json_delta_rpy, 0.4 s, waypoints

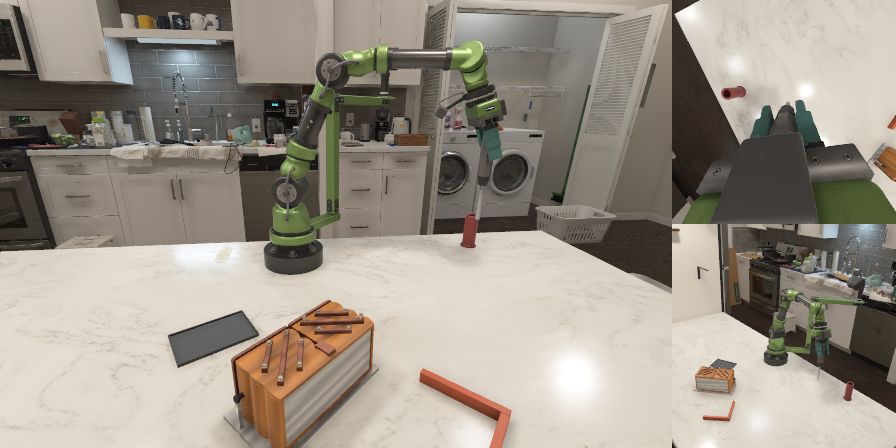R 430 258 322, 29 19 -94, 57 -82 0, 33. Camera 634 -599 417, -59 74 -33, 78 62 0

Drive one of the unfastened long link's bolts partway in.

{"arm": {"position": {"x": 20.3, "y": -163.1, "z": 11.0}, "rotation": {"roll": -0.2, "pitch": 0.0, "yaw": -0.1}, "grip": 0.01}}
